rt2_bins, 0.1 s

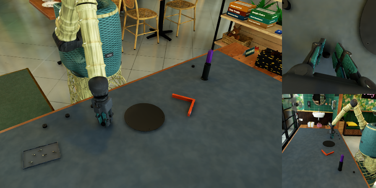R 643 -277 28, -6 10 -99, 87 49 0, 32. Camera 1401 -632 830, -63 48 -61, 58 81 3

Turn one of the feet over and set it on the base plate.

0 129 127 130 147 139 129 183
